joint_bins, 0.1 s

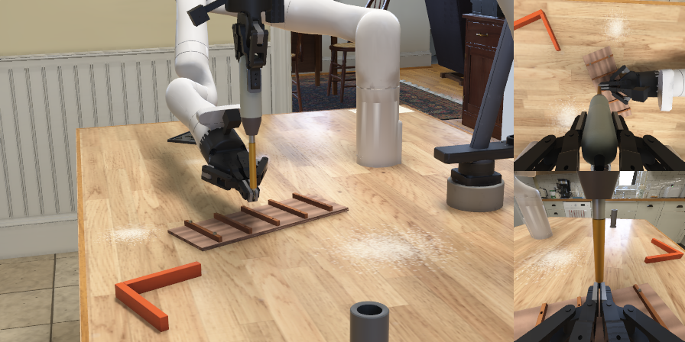R joints -24 75 -46 109 -49 31 150, 422 0 69, -16 92 -35, 99 17 0, 2. L joints 39 24 -3 84 1 72 -44, 417 23 265, 0 0 -100, 4 -100 0, 36. Camera 678 1230 450, -21 -94 -27, -97 22 -3

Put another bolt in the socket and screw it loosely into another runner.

128 128 128 128 128 128 128 0 127 128 126 128 129 128 136 77
